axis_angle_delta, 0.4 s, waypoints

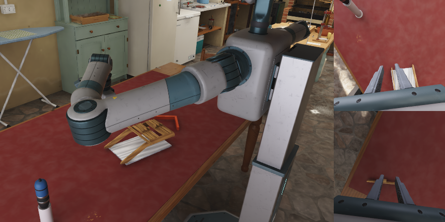R 311 -677 841, 0 1 -100, 94 34 0, 38. L 473 365 993, 0 0 -100, 96 -28 0, 38. Camera -262 1065 1594, 48 -75 -46, -82 -56 6

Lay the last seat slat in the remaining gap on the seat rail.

right position: -1.0 -2.3 -4.0; rotation: -0.15 0.03 0.99 2.8
left position: -0.1 9.5 2.2; rotation: 0.98 0.02 0.18 0.3
